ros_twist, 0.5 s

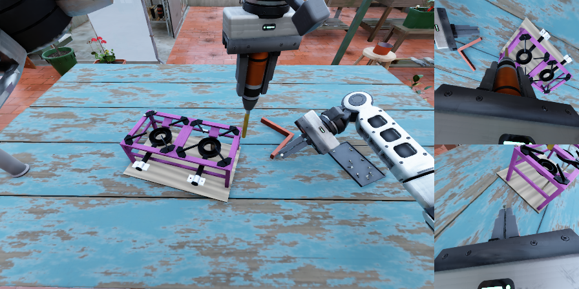R 416 -188 74, -30 79 -53, 73 55 41, 2. L 416 -67 280, 0 0 -100, -16 99 0, 34. Base. Head 0 50. Camera 117 0 466, 64 0 -77, 0 -100 0

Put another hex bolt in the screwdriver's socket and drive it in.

right_twist: {linear: {x: -0.020, y: 0.134, z: 0.027}, angular: {x: 0.25, y: 0.93, z: -0.34}}
right_gripper: {position: 0.000}
left_twist: {linear: {x: -0.024, y: -0.053, z: -0.015}, angular: {x: 0.00, y: 0.00, z: 0.05}}
left_gripper: {position: 0.024}
cmd_vel: {linear: {x: 0.000, y: 0.000}, angular: {z: 0.000}}
head: {pan: 0.00, tilt: 0.00}
